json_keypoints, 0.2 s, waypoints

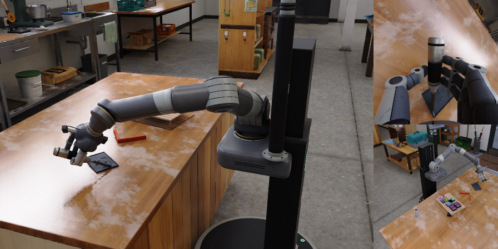R 659 360 88, 67 -13 -73, 37 -80 48, 27, tips 0 -28 176, 30 22 177, 0 22 177, -30 22 177. Base. Camera -206 1396 751, 34 -86 -39, -93 -36 -2
{"arm": {"points": [579.3, 375.8, 176.0, 650.4, 378.8, 76.6, 667.8, 341.3, 99.1], "thumb": [0.0, -28.2, 175.5], "index": [30.3, 22.4, 177.2], "middle": [0.0, 22.2, 177.2], "ring": [-30.3, 21.9, 177.4]}, "base": [0.0, 0.0, 0.000]}

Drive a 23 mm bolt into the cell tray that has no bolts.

{"arm": {"points": [583.3, 379.0, 173.1, 654.7, 373.1, 75.5, 666.9, 347.8, 91.3], "thumb": [0.0, -2.5, 165.9], "index": [30.3, 9.5, 172.6], "middle": [0.0, 7.8, 171.7], "ring": [-30.3, 7.4, 172.8]}}
